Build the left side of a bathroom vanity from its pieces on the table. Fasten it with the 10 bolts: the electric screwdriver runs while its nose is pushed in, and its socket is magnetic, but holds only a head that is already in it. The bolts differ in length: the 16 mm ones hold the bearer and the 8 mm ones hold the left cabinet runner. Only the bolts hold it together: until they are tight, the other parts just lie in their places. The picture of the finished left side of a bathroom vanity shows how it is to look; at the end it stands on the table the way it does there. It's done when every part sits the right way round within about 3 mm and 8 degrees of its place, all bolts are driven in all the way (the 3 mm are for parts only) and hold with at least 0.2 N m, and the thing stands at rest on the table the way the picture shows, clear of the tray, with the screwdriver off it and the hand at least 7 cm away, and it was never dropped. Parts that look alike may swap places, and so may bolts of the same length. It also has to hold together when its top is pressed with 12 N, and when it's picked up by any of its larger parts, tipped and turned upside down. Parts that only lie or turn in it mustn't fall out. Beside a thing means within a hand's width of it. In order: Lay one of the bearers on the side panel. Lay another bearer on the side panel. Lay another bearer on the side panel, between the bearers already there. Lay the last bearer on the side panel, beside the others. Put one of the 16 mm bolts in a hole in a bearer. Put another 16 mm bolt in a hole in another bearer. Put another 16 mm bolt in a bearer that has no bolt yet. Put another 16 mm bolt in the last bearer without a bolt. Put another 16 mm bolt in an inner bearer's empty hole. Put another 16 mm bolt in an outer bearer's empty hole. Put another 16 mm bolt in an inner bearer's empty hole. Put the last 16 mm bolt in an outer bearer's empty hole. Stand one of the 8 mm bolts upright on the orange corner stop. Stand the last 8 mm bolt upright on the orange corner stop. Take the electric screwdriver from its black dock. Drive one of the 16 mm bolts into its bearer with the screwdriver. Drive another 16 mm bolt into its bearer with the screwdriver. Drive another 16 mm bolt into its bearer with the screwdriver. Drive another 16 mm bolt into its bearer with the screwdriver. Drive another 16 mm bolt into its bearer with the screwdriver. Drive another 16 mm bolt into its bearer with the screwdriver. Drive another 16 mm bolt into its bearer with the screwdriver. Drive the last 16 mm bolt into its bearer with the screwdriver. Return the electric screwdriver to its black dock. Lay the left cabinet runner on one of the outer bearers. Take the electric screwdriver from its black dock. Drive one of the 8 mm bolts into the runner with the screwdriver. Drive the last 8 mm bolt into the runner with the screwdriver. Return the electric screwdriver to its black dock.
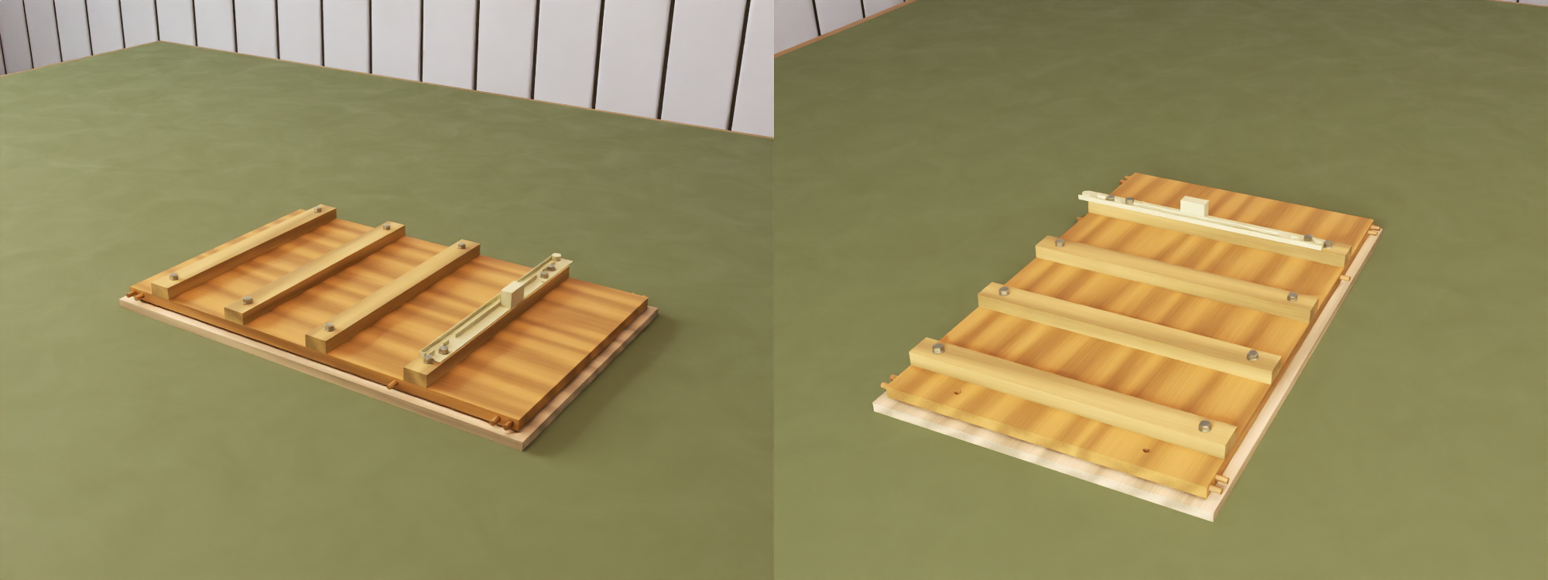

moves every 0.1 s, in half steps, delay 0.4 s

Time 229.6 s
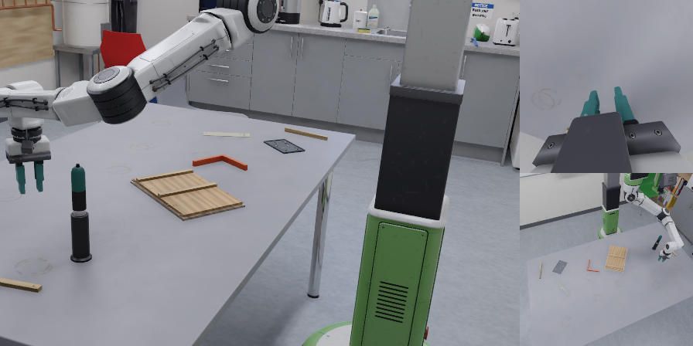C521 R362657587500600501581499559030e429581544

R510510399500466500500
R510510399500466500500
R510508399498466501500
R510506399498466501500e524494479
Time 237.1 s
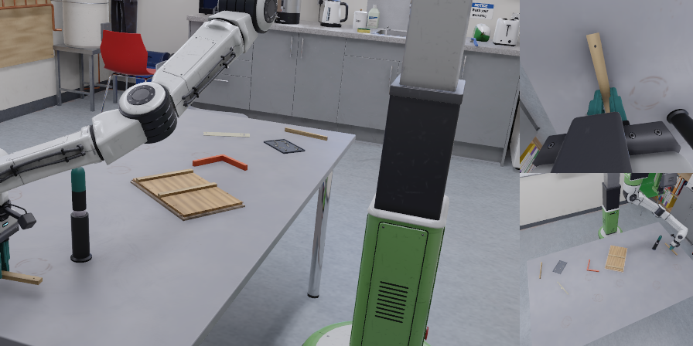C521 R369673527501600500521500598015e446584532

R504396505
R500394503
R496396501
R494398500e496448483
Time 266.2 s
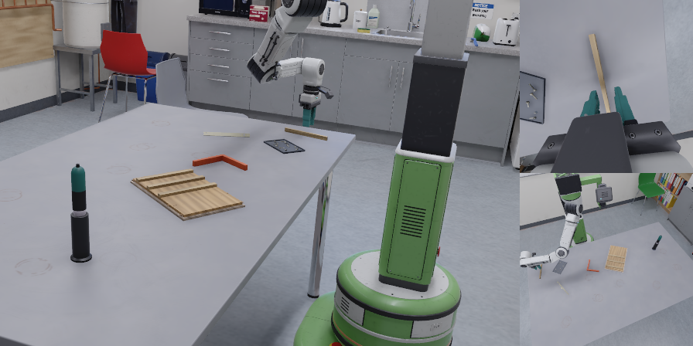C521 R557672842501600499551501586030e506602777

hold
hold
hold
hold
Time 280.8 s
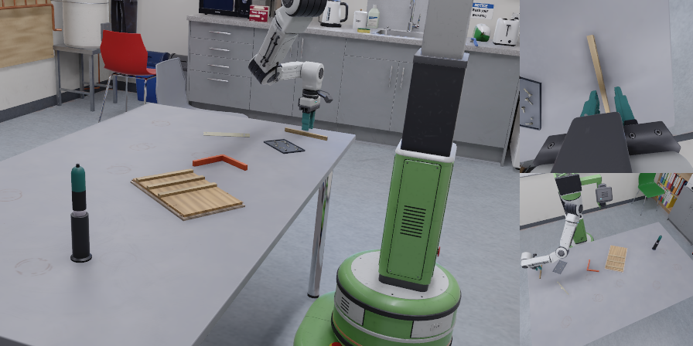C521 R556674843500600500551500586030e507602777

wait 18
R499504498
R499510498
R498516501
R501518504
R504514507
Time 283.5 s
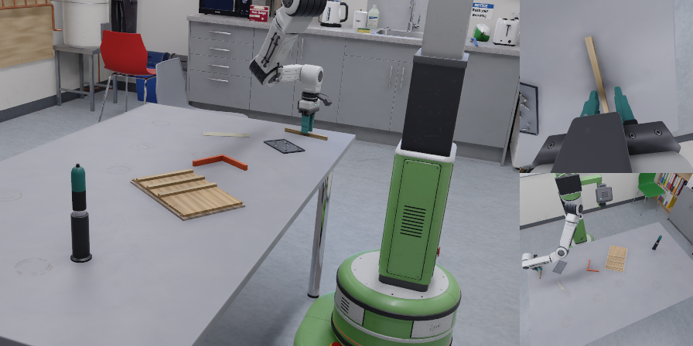C521 R556678843500600500551501586030e508603777

R502500506
hold
hold
R497498497
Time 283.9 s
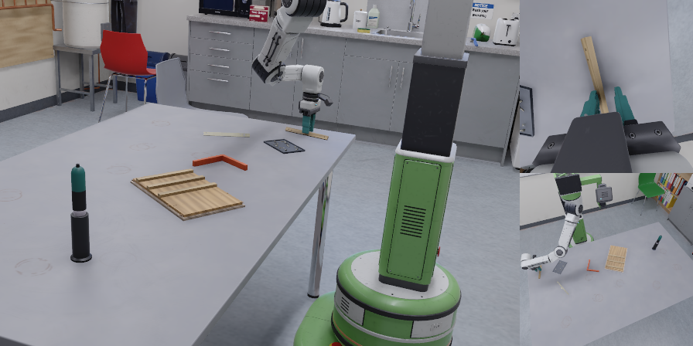C521 R557678845500600499551501586030e510602779

R496498493
R496498493
R496498493
hold
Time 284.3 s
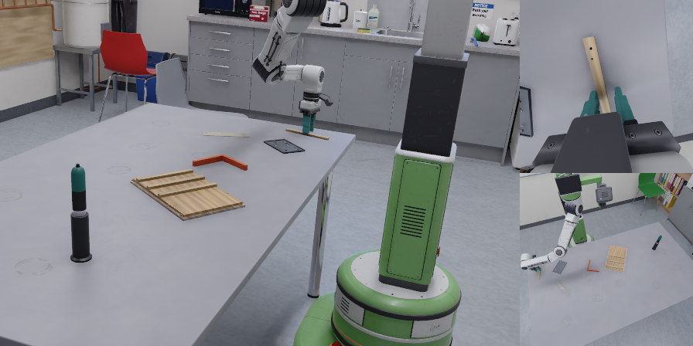C521 R557678845500600500551501586030e510602779

R499500498
hold
hold
hold
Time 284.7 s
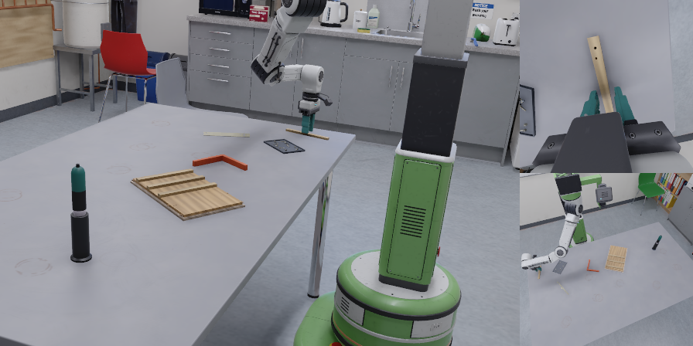C521 R556678844500600500551500586030e509602778

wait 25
R500502500
R500506497
R500508497
R502510499
R502510499
R503506497
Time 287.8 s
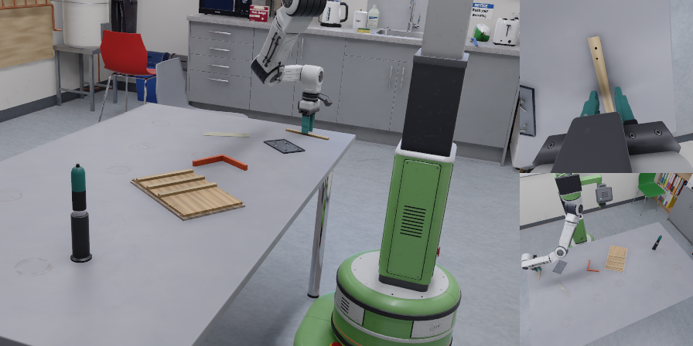C521 R556678844500600500551501586030e509602778

R502502499
hold
R500500500502500499494
hold
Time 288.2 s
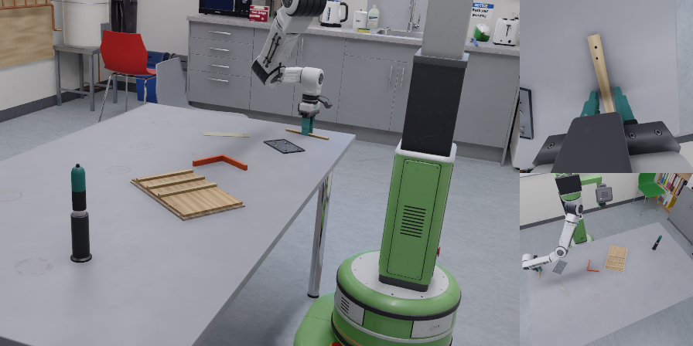C521 R556680844500600500551501586030e510603778

hold
hold
hold
R500498500500500500494
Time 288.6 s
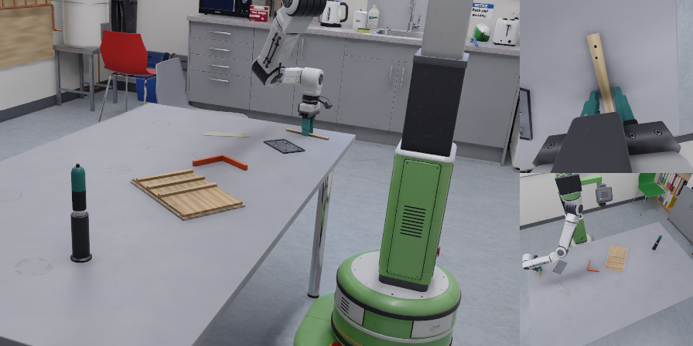C521 R557680844500600500551500586030e510603777

hold
R500500500500500500494
hold
R500500500498500501494
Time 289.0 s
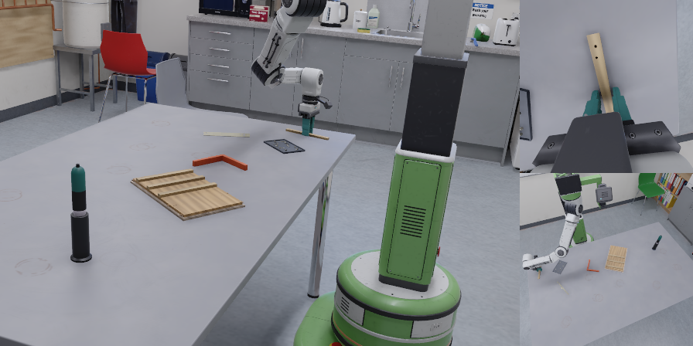C521 R557680844500600500551500586020e509603777

hold
R500500500500500500494
hold
hold
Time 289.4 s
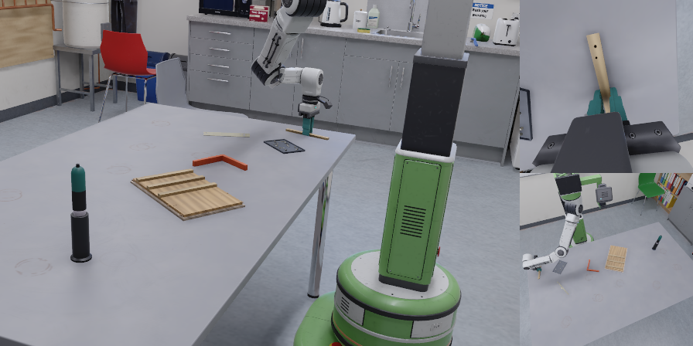C521 R557680844500600500551500586015e510603777

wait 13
R499494498
R499486498
R500474500
R500462500
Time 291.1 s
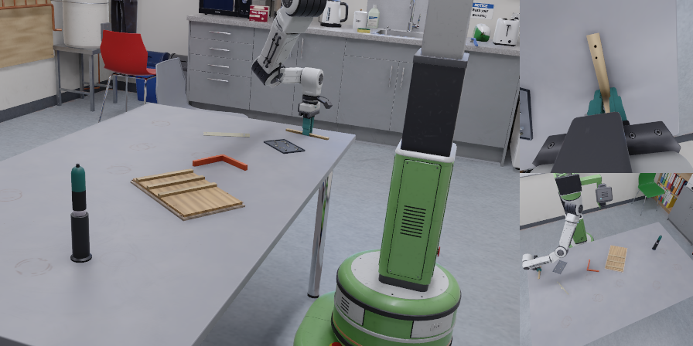C521 R557680844500600500551500586015e510603777

R495444497
R484436488500498500500e466490495
R465442466499494498500
R448454447497490500500
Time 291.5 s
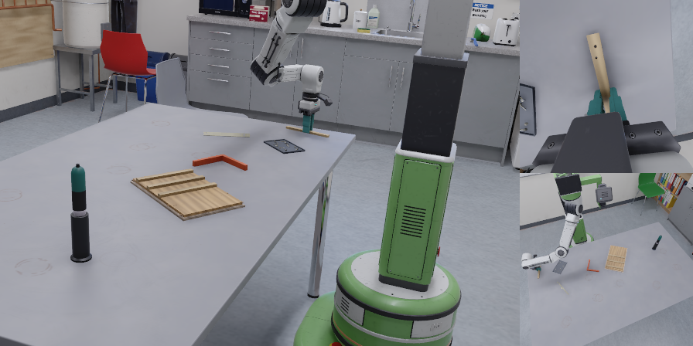C521 R556674843500600500551500586015e508603777

R432472432498486501500
R424484428498484501500e440530419
R426492427497484500500
R427494428497484500500
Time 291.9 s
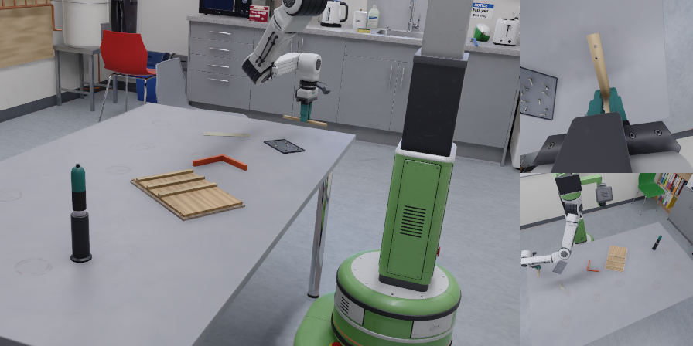C521 R549663837501600500548500588015e498604771

R427496431498484501500e462522414
R425498432498484501500
R423498429498484501500
R423496427500484500500e468508406
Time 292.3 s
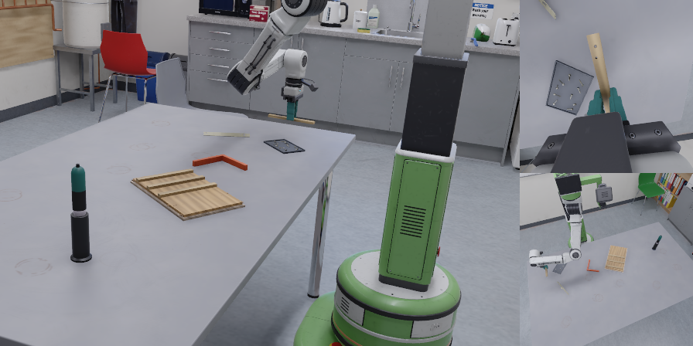C521 R534660822501600500537500593015e487610753

R422496425499486498500
R420496424497486500500
R422494422498484501500e471488406
R425494420498482501500
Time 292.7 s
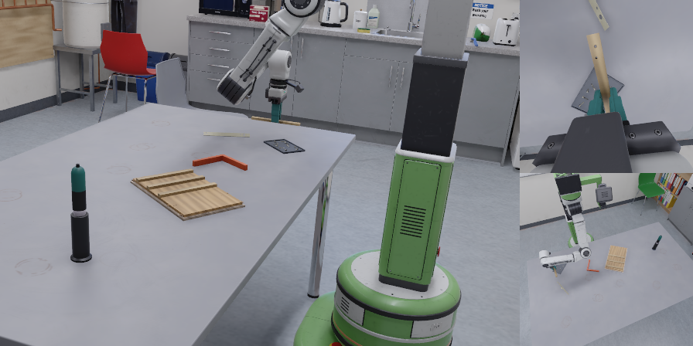C521 R517660807500600501526499596015e480613733

R427494415497484500500
R429494416497484500500
R434496415499484498500e487470400
R439498412500482500500
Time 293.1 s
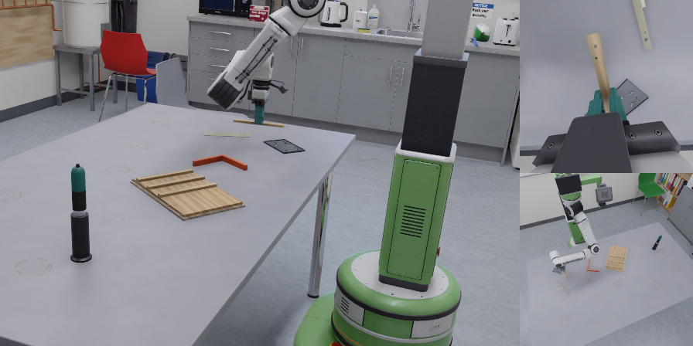C521 R501658791500600501515499599015e474611713

R445498410498482501500
R451498407497484500500
R454498405499484498500
R454498402500484500500
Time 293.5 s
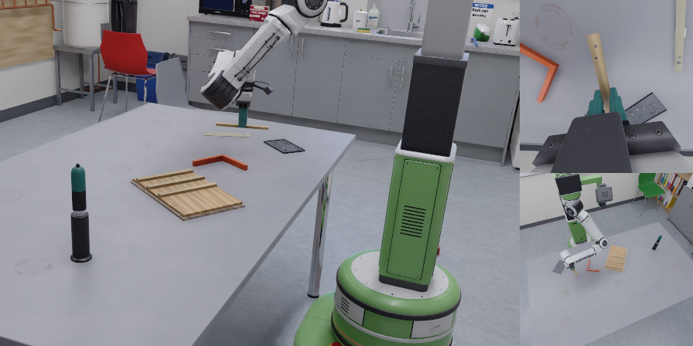C521 R485657770500600500501500600015e472606691

R459498401500482500500e532454403
R463500400500482500500
R469500397500484500500
R473502393499484498500
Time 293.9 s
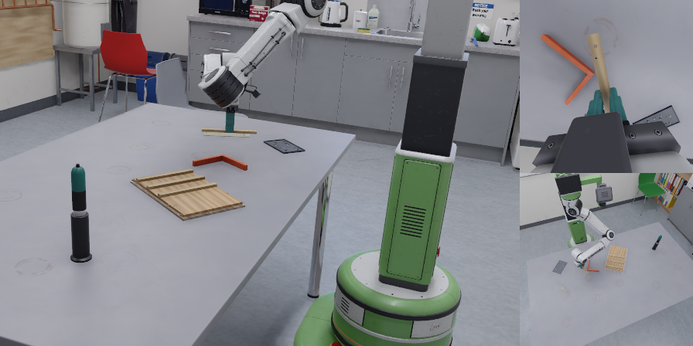C521 R477657752500600500491500600015e477598669

R476502391499484498500
R479502391500484500500
R488504391500484500500
R495506393500484500500e571450444
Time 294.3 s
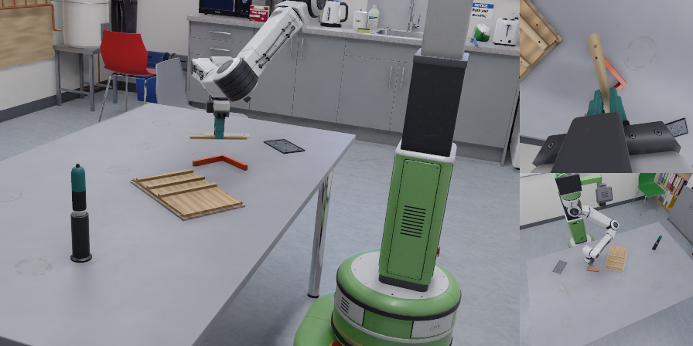C521 R469658727501600500477500597015e487588650

R499508392498486501500
R499506392500486500500
R496504392500484500500
R493504392500484500500
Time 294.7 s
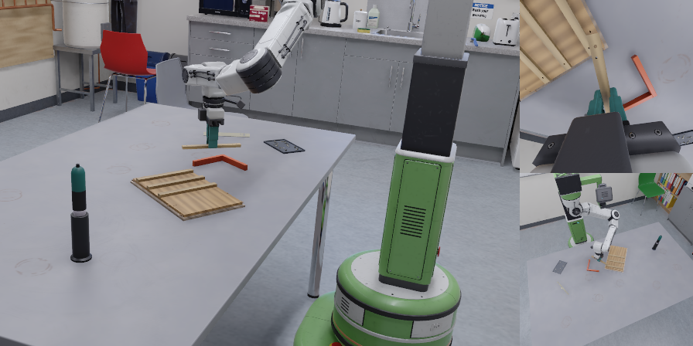C521 R466658707500600500467500594015e503578636

R496504395500484500500
R497504396500484500500
R497508396498484501500e545474488
R494512396498486501500
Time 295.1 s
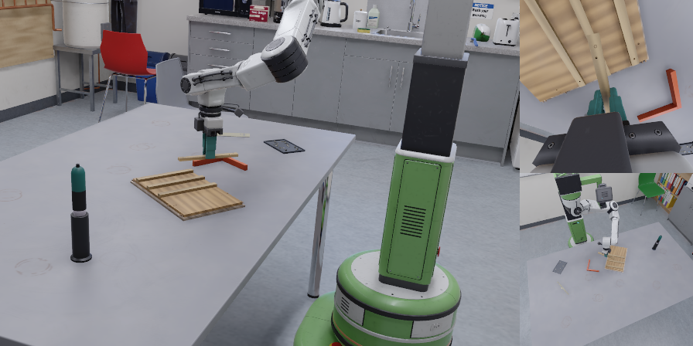C521 R465660684500600500456500590015e518569628

R494522402500488500500
R496532413500488500500
R497546442498492501500
R498552467498494501500
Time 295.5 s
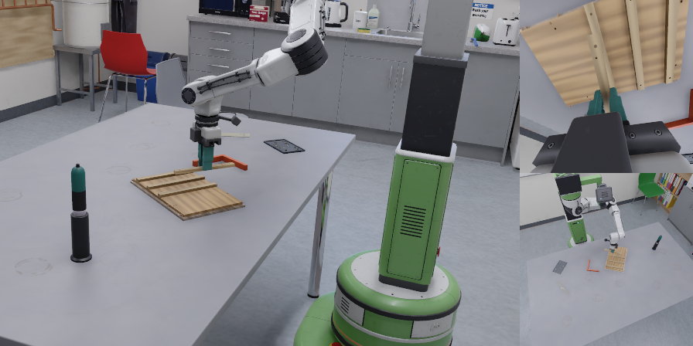C521 R464662662500600500446500584015e528564625

R499546487
R502534496
R502520499
R500510500
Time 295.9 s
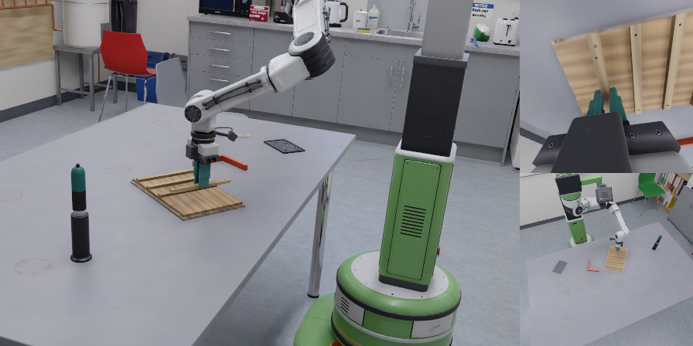C521 R464672647500600500440500580015e531568627

hold
hold
R500500500
hold
